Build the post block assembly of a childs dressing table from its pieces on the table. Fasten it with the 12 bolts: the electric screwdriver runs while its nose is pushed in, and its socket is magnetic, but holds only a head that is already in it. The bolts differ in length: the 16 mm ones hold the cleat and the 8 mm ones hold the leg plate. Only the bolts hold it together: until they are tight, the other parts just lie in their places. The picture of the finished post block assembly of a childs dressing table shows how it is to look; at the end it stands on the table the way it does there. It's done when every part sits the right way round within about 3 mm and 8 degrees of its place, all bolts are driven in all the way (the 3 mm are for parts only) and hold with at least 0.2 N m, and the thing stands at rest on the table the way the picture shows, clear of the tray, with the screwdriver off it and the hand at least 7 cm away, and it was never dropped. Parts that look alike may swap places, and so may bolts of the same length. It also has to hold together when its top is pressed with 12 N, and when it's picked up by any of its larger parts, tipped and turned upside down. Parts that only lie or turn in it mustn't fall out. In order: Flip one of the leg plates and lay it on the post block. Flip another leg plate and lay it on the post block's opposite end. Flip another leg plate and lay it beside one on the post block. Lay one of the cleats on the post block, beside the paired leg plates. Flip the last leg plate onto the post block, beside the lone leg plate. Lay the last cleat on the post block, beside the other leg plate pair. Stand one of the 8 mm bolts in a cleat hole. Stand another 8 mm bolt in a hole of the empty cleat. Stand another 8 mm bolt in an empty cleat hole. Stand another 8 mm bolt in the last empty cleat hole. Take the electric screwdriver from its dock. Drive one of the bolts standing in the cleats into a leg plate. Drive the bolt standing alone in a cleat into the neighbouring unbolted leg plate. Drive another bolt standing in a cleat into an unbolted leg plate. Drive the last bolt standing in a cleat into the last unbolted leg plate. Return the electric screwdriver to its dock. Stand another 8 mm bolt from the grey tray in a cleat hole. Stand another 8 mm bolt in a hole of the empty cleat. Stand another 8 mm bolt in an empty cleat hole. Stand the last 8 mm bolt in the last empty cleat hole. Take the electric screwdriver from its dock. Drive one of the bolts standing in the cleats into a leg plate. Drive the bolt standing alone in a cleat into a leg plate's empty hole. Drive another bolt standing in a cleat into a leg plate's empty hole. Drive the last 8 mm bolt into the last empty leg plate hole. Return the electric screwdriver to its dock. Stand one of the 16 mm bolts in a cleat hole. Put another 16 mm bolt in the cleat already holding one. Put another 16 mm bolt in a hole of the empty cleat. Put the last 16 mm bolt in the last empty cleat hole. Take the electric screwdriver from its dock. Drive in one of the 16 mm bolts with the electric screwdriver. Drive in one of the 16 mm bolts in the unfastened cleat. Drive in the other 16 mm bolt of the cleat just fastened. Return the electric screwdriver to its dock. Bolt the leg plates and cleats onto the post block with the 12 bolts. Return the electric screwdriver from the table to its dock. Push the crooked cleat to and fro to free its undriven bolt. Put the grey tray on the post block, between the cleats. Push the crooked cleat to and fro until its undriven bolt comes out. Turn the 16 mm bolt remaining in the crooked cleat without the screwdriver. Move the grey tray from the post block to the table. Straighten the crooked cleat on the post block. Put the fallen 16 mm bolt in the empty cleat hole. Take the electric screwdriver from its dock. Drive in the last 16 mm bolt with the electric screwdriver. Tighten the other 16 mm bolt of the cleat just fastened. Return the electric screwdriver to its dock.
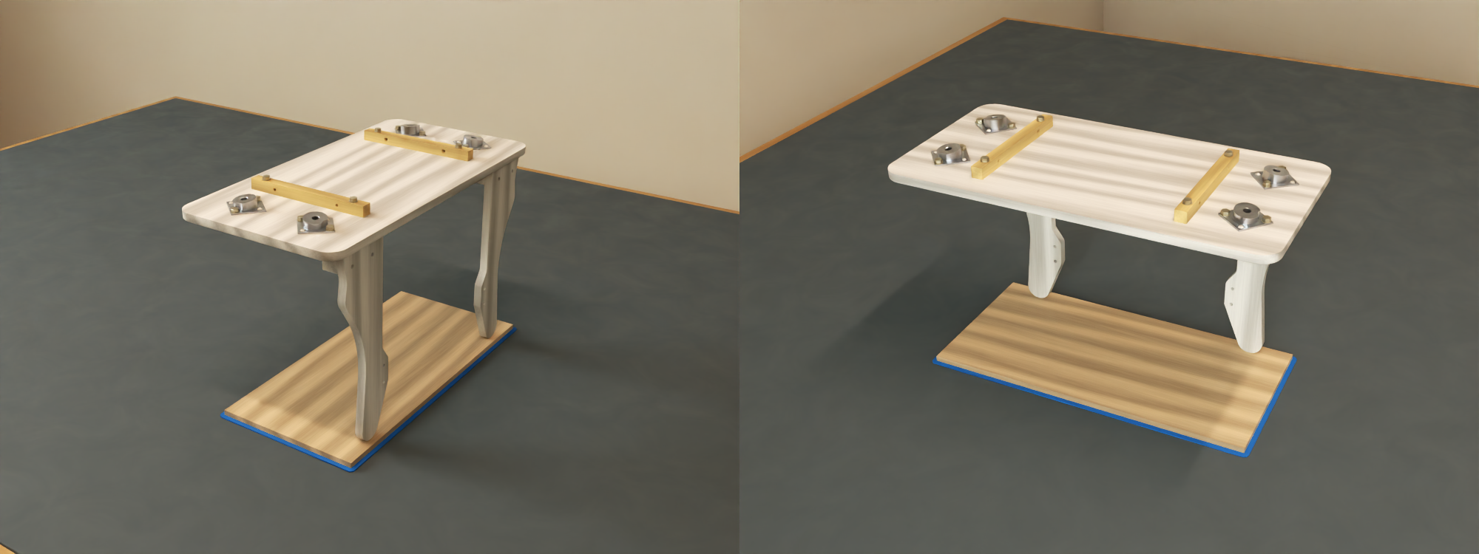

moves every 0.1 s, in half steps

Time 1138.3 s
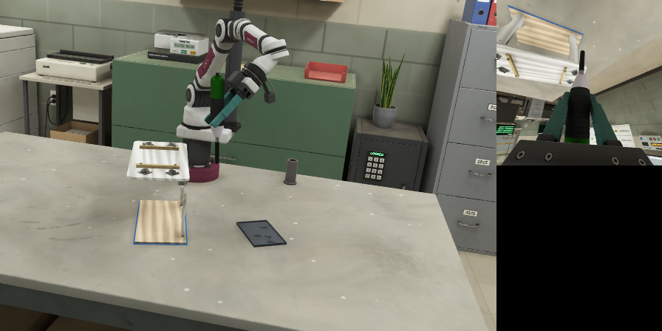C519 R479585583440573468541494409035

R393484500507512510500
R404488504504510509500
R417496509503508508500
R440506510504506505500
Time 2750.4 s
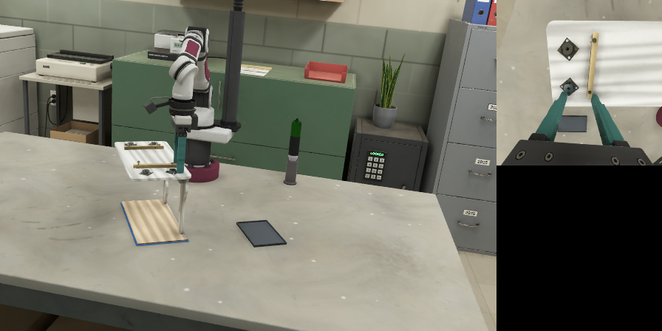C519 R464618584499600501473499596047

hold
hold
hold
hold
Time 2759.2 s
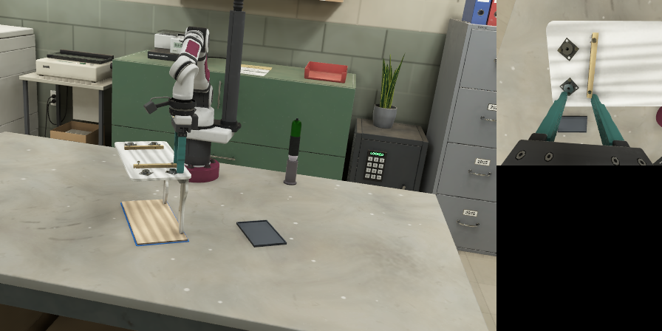C519 R464618584499600501473499596047

hold
hold
hold
hold
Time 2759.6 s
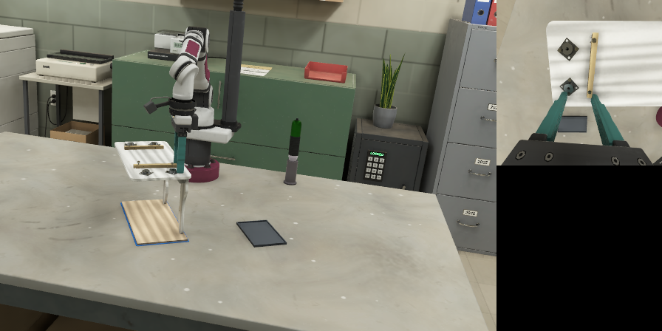C519 R464618584499600501473499596047

hold
hold
hold
hold
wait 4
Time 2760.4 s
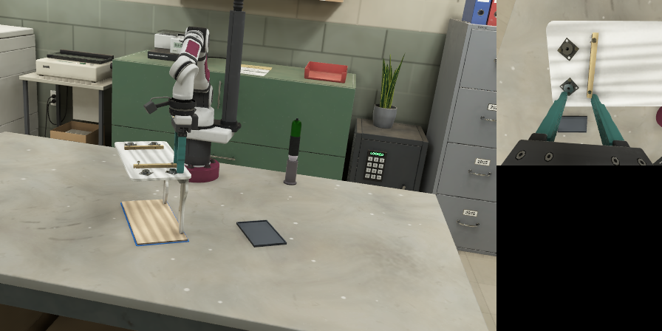C519 R464618584499600501473499596047

hold
hold
hold
hold
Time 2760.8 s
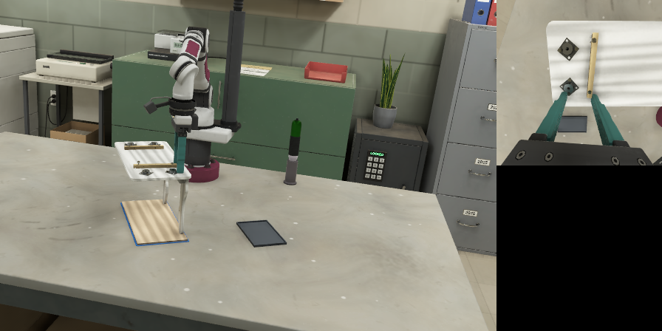C519 R464618584499600501473499596047

hold
hold
hold
hold
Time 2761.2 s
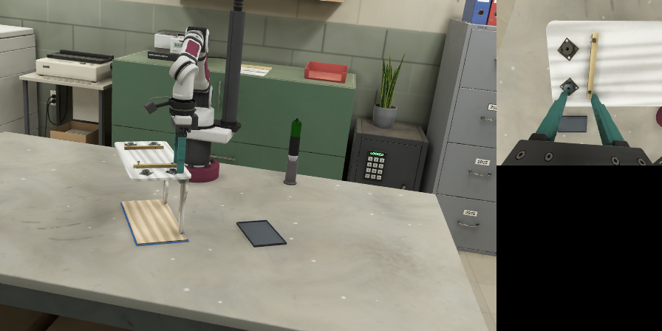C519 R464618584499600501473499596047

hold
hold
hold
hold
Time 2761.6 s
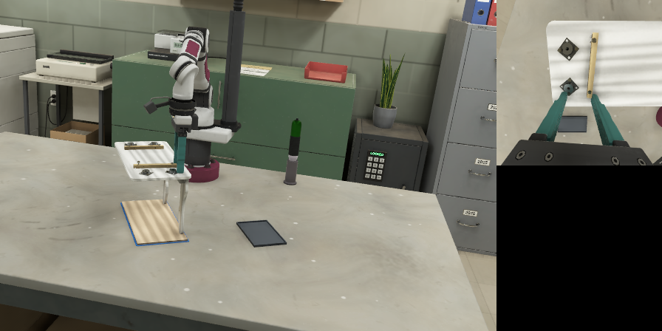C519 R464618584499600501473499596047

R500500500500500500485
hold
hold
hold
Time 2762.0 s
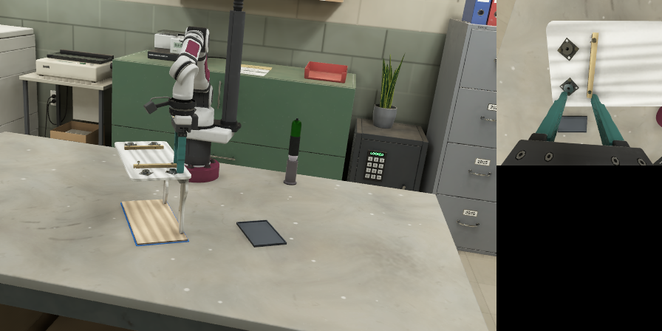C519 R464618584499600501473499596047

hold
hold
hold
hold
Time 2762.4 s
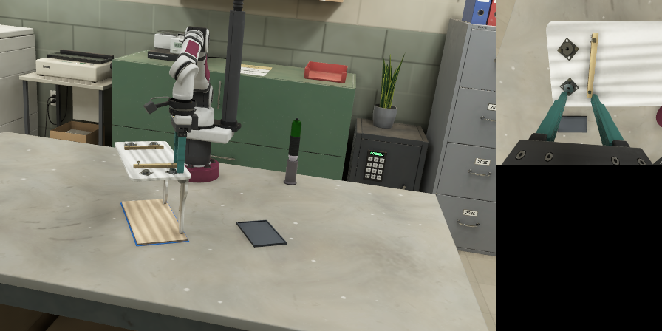C519 R464618584499600501473499596047

hold
hold
hold
hold
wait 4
